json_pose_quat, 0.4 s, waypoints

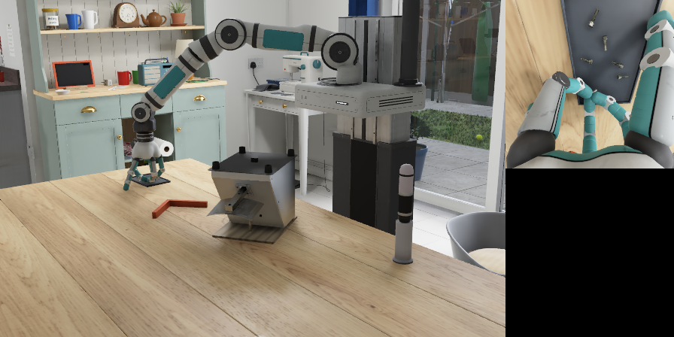R 565 -438 10, 0 0 -100, -62 79 0, 2, tips 0 -8 132, 106 -34 135, 6 7 132, -6 8 132, -99 -32 140. Base. Camera 1396 1487 571, -54 -81 -24, -83 56 -2
{"arm": {"position": [0.565, -0.438, 0.010], "rotation": [0.001, 0.327, -0.945, 0.000], "gripper": 0.002, "thumb": [0.000, -0.008, 0.132], "index": [0.106, -0.034, 0.135], "middle": [0.006, 0.007, 0.132], "ring": [-0.006, 0.008, 0.132], "little": [-0.099, -0.032, 0.140]}, "base": [0.000, 0.000, 0.000]}

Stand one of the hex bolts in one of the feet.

{"arm": {"position": [0.565, -0.438, 0.022], "rotation": [0.000, 0.327, -0.945, -0.001], "gripper": 0.000, "thumb": [0.000, -0.005, 0.130], "index": [0.099, -0.032, 0.140], "middle": [0.005, 0.005, 0.131], "ring": [-0.005, 0.006, 0.131], "little": [-0.096, -0.031, 0.142]}}
